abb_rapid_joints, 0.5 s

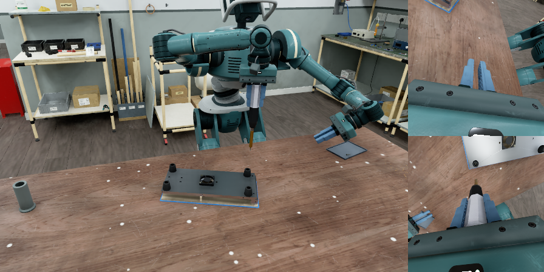R joints 109 32 -91 94 -73 98 83, 458 -123 296, 0 0 -100, -35 -94 0, 29. L joints 44 44 -42 83 -68 91 -72, 445 169 112, -28 -77 -57, -96 24 15, 11. Torso joints 349. Base. Camera 1293 -551 656, -85 26 -47, 29 96 1
T_ROB_R: MoveAbsJ [109.4,32.4,-90.6,94.4,-72.9,98.3,83.5], vmax, fine, tool0;
T_ROB_R: g_MoveTo 29.4;
T_ROB_L: MoveAbsJ [43.8,44.0,-42.1,83.5,-67.8,90.5,-71.8], vmax, fine, tool0;
T_ROB_L: g_MoveTo 10.6;
Set_torso [349.2];
Set_base [0.0,0.0,0.0];

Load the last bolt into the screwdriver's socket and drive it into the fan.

T_ROB_R: MoveAbsJ [107.8,45.5,-91.2,94.8,-76.6,100.3,70.7], vmax, fine, tool0;
T_ROB_R: g_MoveTo 0.2;
T_ROB_L: MoveAbsJ [48.5,59.3,-48.9,97.4,-91.1,92.1,-56.9], vmax, fine, tool0;
